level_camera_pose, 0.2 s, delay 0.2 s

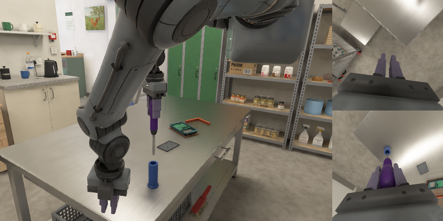R -40 245 760, 0 100 1, -48 -1 88, 34. L -141 418 473, -10 98 18, 99 10 -2, 15. Base. Camera 561, 1 29 96, 100 -3 0
R490561440500600501452499588034 L465605368490598518599510498015 B500500500

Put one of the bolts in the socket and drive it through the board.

R490560440500600501452499588024 L465604368
